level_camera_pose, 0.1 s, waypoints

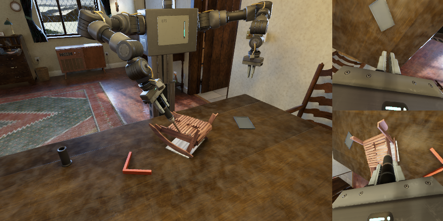R -17 380 747, 47 88 12, -50 38 -78, 30. L 532 374 1165, 0 100 0, -73 0 68, 9. Base. Camera 657, -1 47 88, 100 2 0
R496595437547588512450538422030 L633593541500600500427500568009 B500500500

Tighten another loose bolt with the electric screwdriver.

R496592437546588512449537422000 L633594541500600500427500568009
